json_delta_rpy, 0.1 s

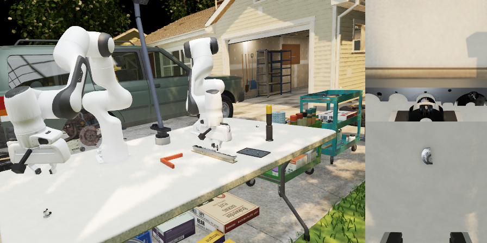R 433 -759 156, -12 14 -98, -73 -68 -1, 44. L 464 28 65, 0 1 -100, -100 0 0, 31. Camera 1389 -882 447, -78 60 -19, 62 78 -8

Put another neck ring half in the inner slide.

{"right": {"position": {"x": 0.0, "y": -0.1, "z": 0.0}}, "left": {"position": {"x": -0.2, "y": 4.1, "z": -1.0}, "grip": 0.31}}
